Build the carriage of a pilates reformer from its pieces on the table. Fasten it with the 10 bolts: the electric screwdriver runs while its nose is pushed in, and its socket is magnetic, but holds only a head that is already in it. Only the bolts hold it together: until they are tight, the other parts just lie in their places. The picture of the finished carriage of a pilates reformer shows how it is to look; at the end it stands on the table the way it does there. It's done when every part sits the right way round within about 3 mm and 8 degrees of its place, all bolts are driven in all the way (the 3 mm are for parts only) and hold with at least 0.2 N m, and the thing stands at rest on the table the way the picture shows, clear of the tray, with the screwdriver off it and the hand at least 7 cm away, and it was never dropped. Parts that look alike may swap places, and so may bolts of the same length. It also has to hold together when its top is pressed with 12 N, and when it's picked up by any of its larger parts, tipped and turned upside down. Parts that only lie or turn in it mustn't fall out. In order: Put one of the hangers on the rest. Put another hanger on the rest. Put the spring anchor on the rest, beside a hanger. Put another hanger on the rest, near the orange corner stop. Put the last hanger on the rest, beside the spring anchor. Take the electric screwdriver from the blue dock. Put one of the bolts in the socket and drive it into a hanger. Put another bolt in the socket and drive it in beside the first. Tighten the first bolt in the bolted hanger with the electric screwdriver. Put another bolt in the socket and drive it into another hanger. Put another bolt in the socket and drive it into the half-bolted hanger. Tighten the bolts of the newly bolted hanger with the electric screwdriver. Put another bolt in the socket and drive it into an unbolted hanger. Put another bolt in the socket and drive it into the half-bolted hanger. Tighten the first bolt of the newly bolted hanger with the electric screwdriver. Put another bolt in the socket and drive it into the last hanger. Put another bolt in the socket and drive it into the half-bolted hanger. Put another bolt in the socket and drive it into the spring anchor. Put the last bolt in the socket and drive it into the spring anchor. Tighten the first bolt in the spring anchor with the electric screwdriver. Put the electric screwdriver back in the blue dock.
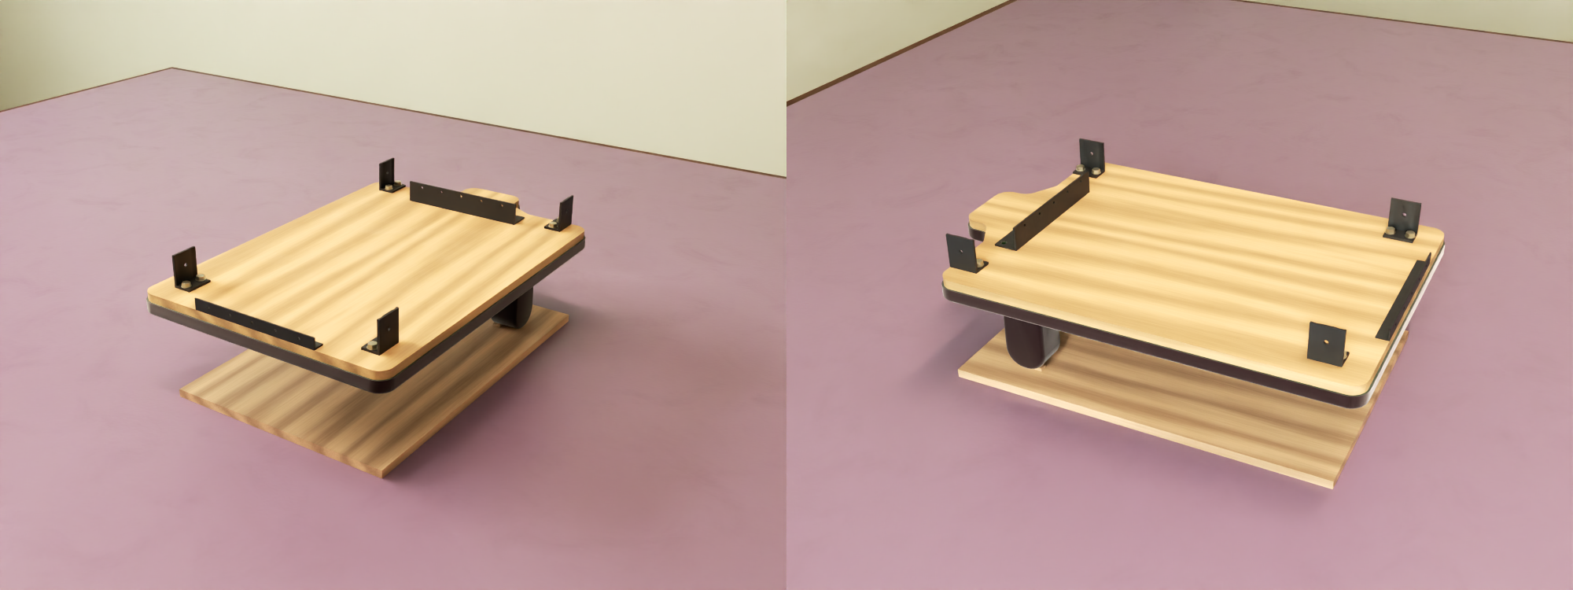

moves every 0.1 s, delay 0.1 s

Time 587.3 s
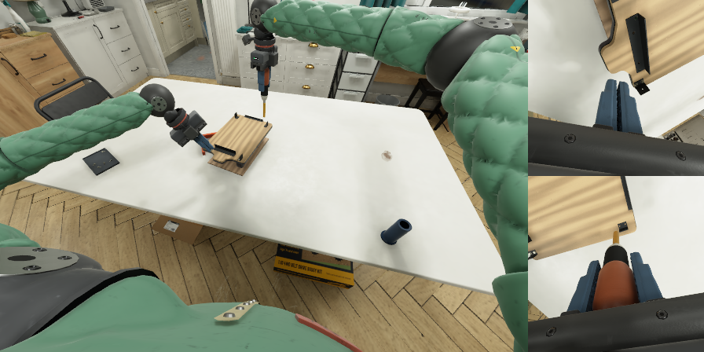C550 R499582432499600499549502587034e594528346 L452613381551586504571455555002e323580305

R479483467499500513500 L499492511484474491500
R475480462499500515500 L498492511485476491500
R473478459498500516500 L498492511485478492500
R474479459498500516500 L498493510485480492500
R475481461498500516500 L499494508486482493500
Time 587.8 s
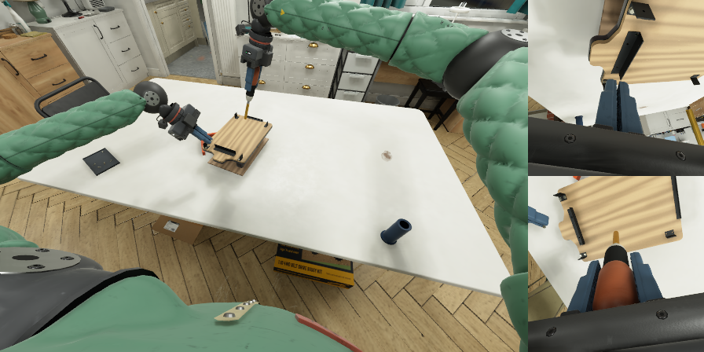C550 R488574416477597497547514587034e605531344 L451610387561579506535467588002e321578303

R476481462498500515500 L499495508487483493500
R480485468499500513500 L499495508488486494500
R483490474499500510500 L499494507488487494500
R485499481499500507500 L500494506490488495500
R486507487499500505500 L500495505491490496500
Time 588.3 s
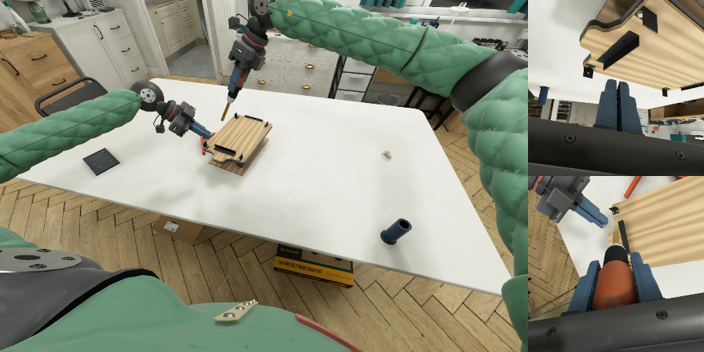C550 R476567399454589496543526586034e612539342 L450608392569573506504488599002e321578302

R488511493 L500496503493492497500
R490513496 L500497501496495498500
R493511497 L500498500498497499500
R496507498
R499503499 L501498499500500500500
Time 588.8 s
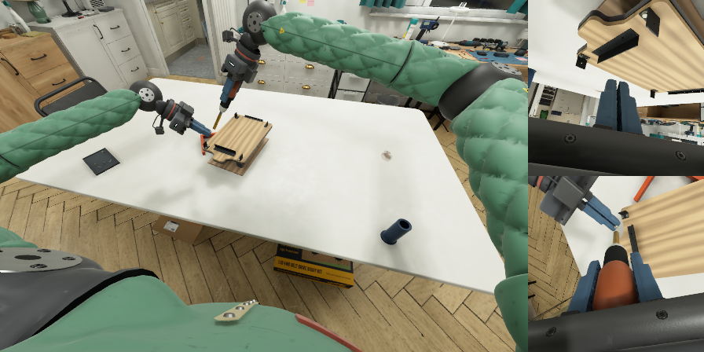C550 R470574395450587495542529586034e610544343 L450607394571570507490500600002e321577302

Le503504504
hold
hold
hold
hold
hold
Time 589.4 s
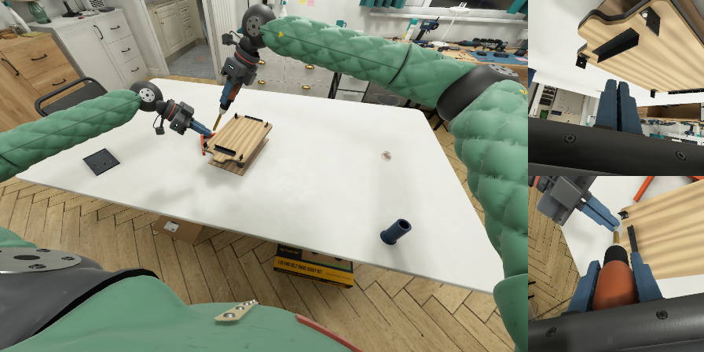C550 R469575395450587495542529586034e610545343 L450607394571570507491500600002e321577302

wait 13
R500498498
R498499500
R495499502
R495500501
R497501499 L500498498
R499501498
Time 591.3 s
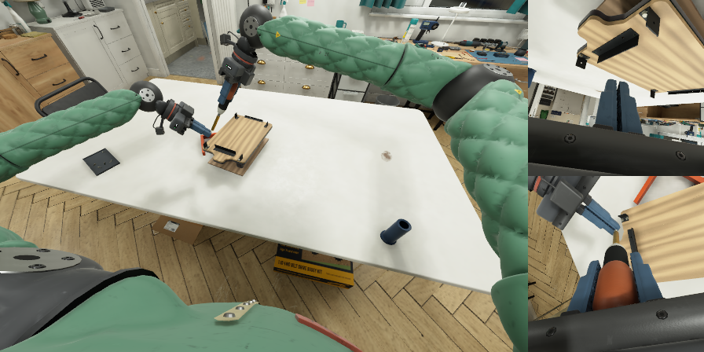C550 R468576396450587495542529586034e608545344 L450607394571570507491500600002e321577302

R499500498
R499500498
R499499499
R500498499
R501498498
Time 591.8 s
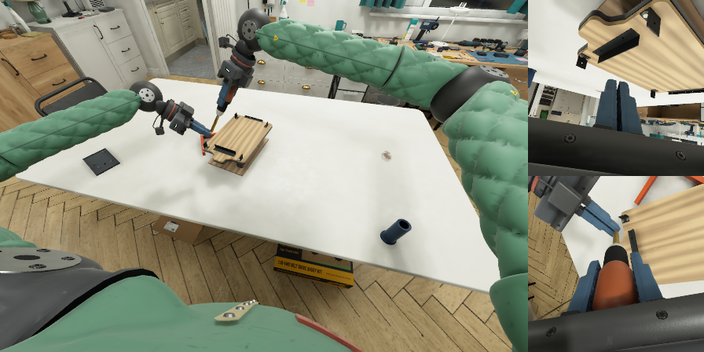C550 R466577396450587495542529586034e607546344 L450607394571570507491500600002e321576302

R502499498
hold
R502499500
R501498500
hold
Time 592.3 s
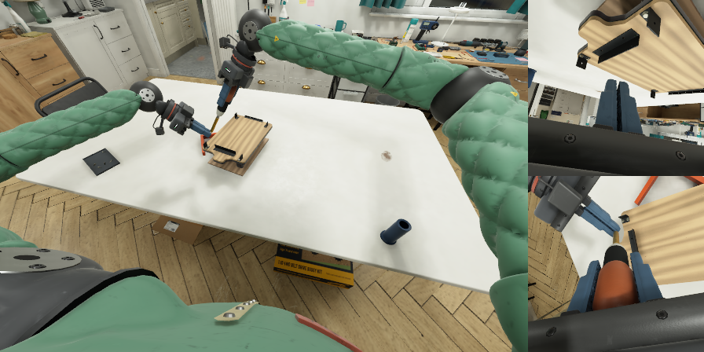C550 R467577396450586495541529586034e607546344 L450607394571570507491500600002e321577302

R500499498 L500497499
R499501497
R498504497
R498504498
hold
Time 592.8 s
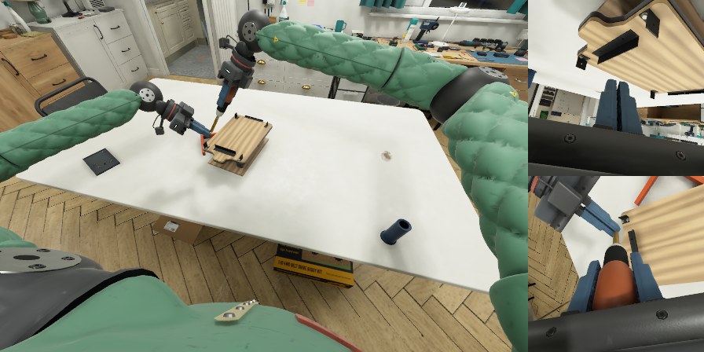C550 R466578396450586495542529586034e607546344 L450607394571570507491500600002e321577302

hold
R499500498
R501498498
R502496498
R502496499
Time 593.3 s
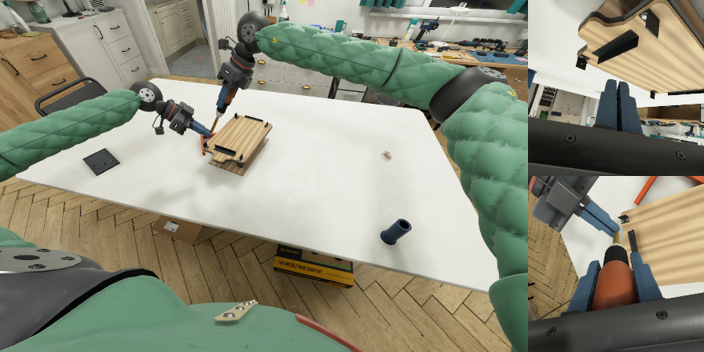C550 R466578396450587495542529586034e607546344 L450607394571570507491500600002e321577302

hold
hold
hold
hold
hold
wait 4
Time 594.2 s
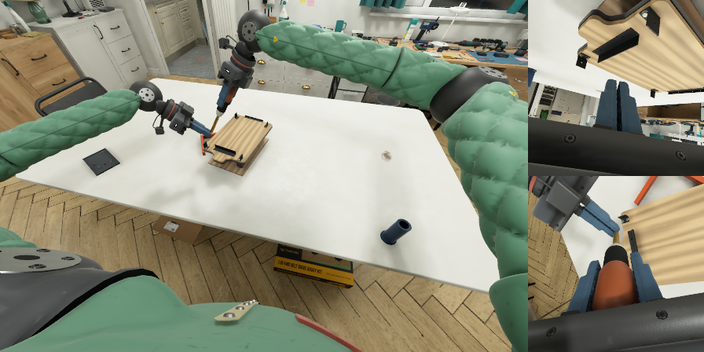C550 R466578396450587495542529586034e607546344 L450607394571570507491500600002e321577302

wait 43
L501499499500500500514
L501499499500500500507
hold
hold
hold
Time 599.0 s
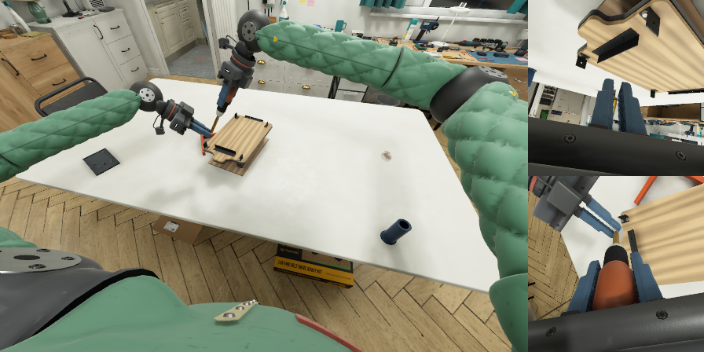C550 R466578396450587495542529586034e607546344 L450607394572570507491500600008e321577302

hold
R501497498 L499498498
R503494499 L495498498
R506491501 L489498499499499501500
R511490505501500498500 L479499499498497502500
R517492512501500495500 L469501498496496504503
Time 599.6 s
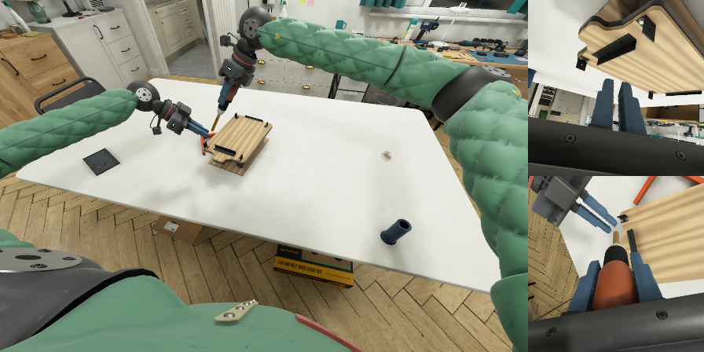C550 R468576397451587495542529586034e608546344 L447607394571570507490501599008e320574300

R523494520501500491500 L458503498494494506500
R527499527501500488500 L453504498492492508500
R530504533501500486500 L448506497491490509500
R531507536501500484500e479481506 L446508496491490509500
R532507538502500484500 L445510496491489510500e496467487
